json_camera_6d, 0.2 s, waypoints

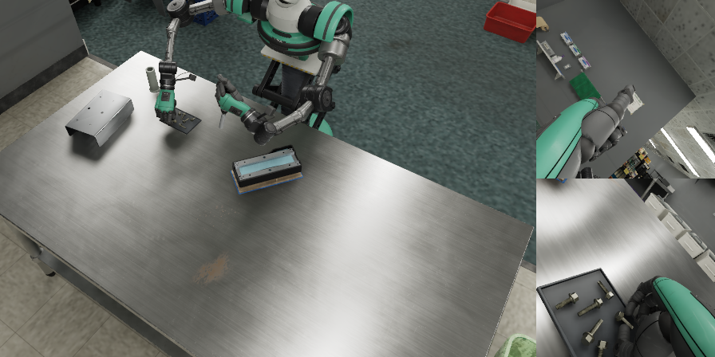R -394 -231 1933, -1 70 72, -10 71 -69, 5, tips 17 32 107, 18 62 108, 6 43 74, -10 40 66, -21 39 59. L -130 -330 1514, -16 -93 33, 91 -1 41, 0, tips 66 -95 79, 22 -44 76, 5 -42 74, -11 -39 72, -29 -43 73. Base. Camera 1349, -1 -63 -77
{"right": {"position": [-0.394, -0.231, 1.933], "rotation": [0.995, 0.076, -0.066, -0.101, 0.714, -0.693], "gripper": 0.005, "thumb": [0.017, 0.032, 0.107], "index": [0.018, 0.062, 0.108], "middle": [0.006, 0.043, 0.074], "ring": [-0.010, 0.040, 0.066], "little": [-0.021, 0.039, 0.059]}, "left": {"position": [-0.130, -0.330, 1.514], "rotation": [0.375, -0.367, -0.851, 0.914, -0.008, 0.406], "gripper": 0.000, "thumb": [0.066, -0.095, 0.079], "index": [0.022, -0.044, 0.076], "middle": [0.005, -0.042, 0.074], "ring": [-0.011, -0.039, 0.072], "little": [-0.029, -0.043, 0.073]}, "base": [0.000, 0.000, 0.000]}

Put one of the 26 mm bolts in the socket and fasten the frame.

{"right": {"position": [-0.395, -0.229, 1.934], "rotation": [0.994, 0.082, -0.073, -0.109, 0.707, -0.699], "gripper": 0.005, "thumb": [0.017, 0.032, 0.107], "index": [0.018, 0.062, 0.108], "middle": [0.006, 0.043, 0.074], "ring": [-0.010, 0.040, 0.065], "little": [-0.021, 0.039, 0.059]}, "left": {"position": [-0.130, -0.331, 1.514], "rotation": [0.376, -0.370, -0.849, 0.913, -0.006, 0.407], "gripper": 0.000, "thumb": [0.064, -0.096, 0.079], "index": [0.022, -0.044, 0.073], "middle": [0.005, -0.042, 0.070], "ring": [-0.011, -0.039, 0.068], "little": [-0.029, -0.043, 0.072]}, "base": [0.000, 0.000, 0.000]}
